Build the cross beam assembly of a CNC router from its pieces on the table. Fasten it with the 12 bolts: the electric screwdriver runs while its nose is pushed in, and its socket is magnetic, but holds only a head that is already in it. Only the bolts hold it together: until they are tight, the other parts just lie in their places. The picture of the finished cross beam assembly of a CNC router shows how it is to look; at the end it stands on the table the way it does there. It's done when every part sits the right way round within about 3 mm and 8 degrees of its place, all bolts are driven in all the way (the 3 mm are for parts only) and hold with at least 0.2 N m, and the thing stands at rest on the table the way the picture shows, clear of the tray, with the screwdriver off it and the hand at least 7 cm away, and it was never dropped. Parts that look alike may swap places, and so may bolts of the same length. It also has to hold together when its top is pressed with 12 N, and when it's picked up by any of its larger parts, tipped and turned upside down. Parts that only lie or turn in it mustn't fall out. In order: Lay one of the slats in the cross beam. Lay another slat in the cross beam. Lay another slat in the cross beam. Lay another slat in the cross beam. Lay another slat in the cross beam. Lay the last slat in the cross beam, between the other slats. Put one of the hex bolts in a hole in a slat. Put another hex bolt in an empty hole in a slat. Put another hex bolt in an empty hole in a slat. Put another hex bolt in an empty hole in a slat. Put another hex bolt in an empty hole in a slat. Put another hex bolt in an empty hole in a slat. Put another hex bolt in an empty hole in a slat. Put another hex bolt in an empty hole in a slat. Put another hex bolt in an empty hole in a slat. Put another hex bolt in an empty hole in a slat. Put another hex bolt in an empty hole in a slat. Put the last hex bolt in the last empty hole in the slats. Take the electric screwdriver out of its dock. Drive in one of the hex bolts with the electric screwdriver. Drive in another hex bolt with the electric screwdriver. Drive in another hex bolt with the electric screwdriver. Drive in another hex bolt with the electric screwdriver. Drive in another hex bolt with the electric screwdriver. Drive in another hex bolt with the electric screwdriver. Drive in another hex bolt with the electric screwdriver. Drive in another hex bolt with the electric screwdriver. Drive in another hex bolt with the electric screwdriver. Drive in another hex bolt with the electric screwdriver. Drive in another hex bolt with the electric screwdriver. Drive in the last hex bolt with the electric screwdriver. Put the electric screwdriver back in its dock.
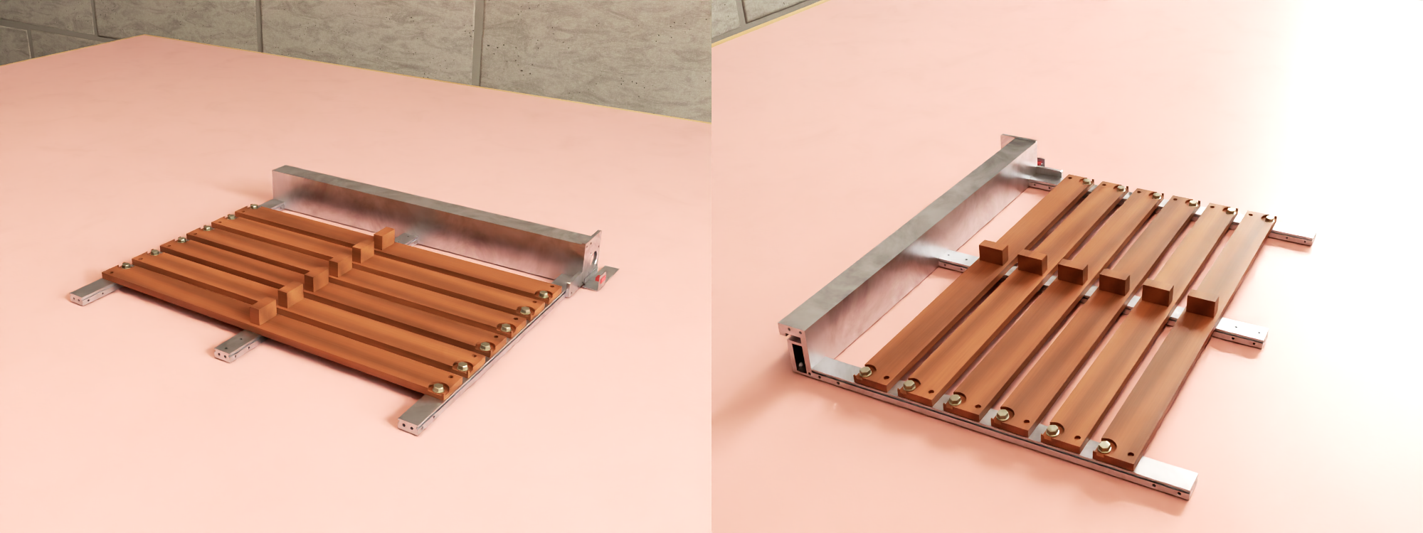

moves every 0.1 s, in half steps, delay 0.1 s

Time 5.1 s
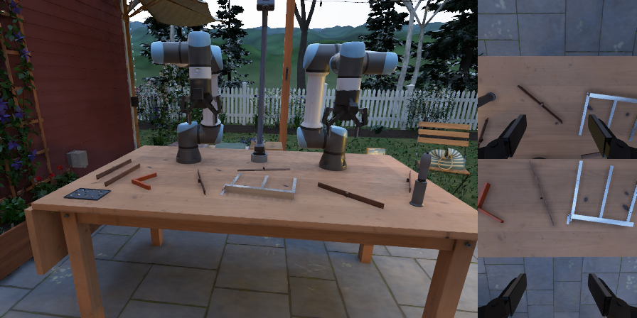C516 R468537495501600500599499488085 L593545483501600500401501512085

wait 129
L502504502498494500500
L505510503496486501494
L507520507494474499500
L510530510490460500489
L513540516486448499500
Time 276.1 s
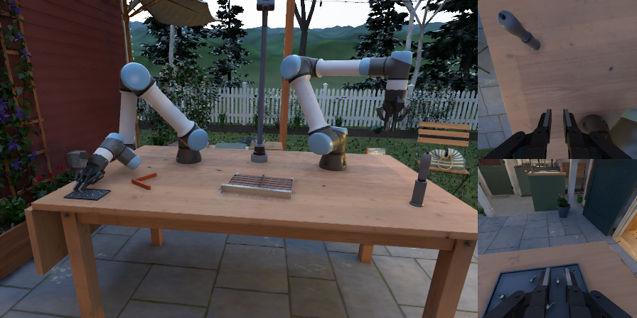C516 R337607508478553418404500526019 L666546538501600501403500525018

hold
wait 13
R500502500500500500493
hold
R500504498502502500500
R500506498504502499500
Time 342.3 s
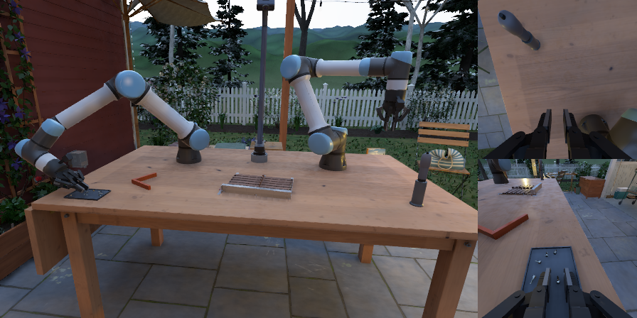C516 R341607508583553483480500402019 L666546538501600501403500525018

R500500500500500500500
hold
hold
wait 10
R500502500500500500492
R500504500500498500500
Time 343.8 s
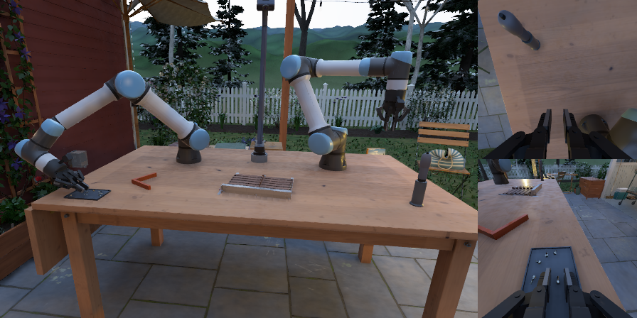C516 R341607508583553483480500402019 L666546538501600501403500525018

R502506498500496500500
R502506498500496500500
R502508498500496500500
R500512498500496500500
R500512498
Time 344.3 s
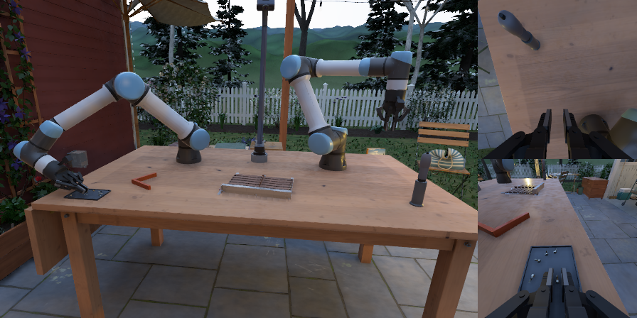C516 R341609508584553486484500401011 L666546538501600501403500525018

R500510500
hold
R500504500
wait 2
R500502500500500500489
hold
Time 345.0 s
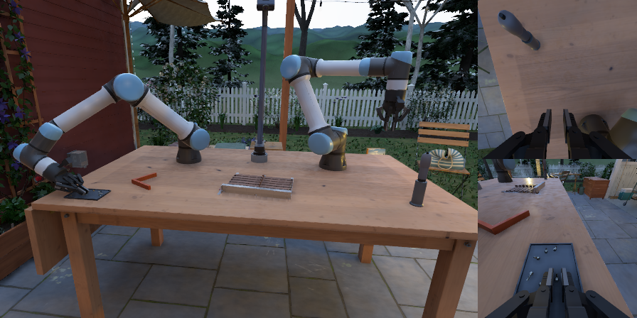C516 R341610508584553486484500401011 L666546538501600501403500525018

hold
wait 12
R502498500
R504492499
R512482500
R525466503500500502500
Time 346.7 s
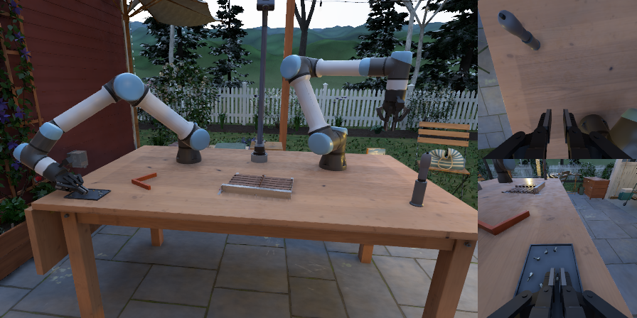C516 R342610508584553486484500401006 L666546538501600501403500525018

R542456506501500504500
R565450508501500506500
R581458509501500508500
R591470509502500512500
R600484512505500513500
